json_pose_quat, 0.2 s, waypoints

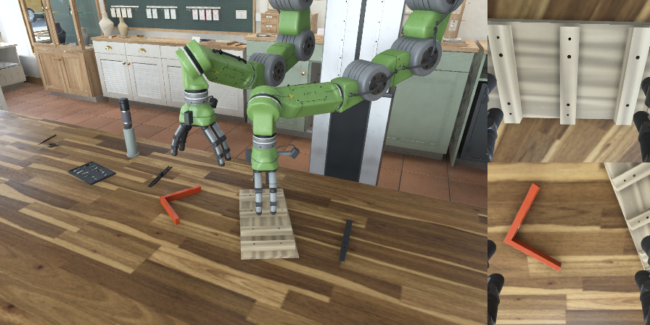R 492 -302 175, 0 -1 -100, -1 100 -1, 126, tips 18 -74 147, 18 74 147, -18 74 147, -18 -74 147. L 466 -123 77, 0 0 -100, 89 45 0, 126, tips 19 74 147, 18 -74 146, -18 -73 146, -18 74 146. Base. Camera 1216 181 589, -80 -39 -46, -43 90 -1
{"right": {"position": [0.492, -0.302, 0.175], "rotation": [0.000, -0.005, 1.000, -0.004], "gripper": 0.126, "thumb": [0.018, -0.074, 0.147], "index": [0.018, 0.074, 0.147], "middle": [-0.018, 0.074, 0.147], "ring": [-0.018, -0.074, 0.147]}, "left": {"position": [0.466, -0.123, 0.077], "rotation": [0.003, -0.523, -0.852, -0.001], "gripper": 0.126, "thumb": [0.019, 0.074, 0.147], "index": [0.018, -0.074, 0.146], "middle": [-0.018, -0.073, 0.146], "ring": [-0.018, 0.074, 0.146]}, "base": [0.000, 0.000, 0.000]}

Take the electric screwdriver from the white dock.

{"left": {"middle": [-0.018, -0.074, 0.146], "ring": [-0.018, 0.073, 0.146]}}
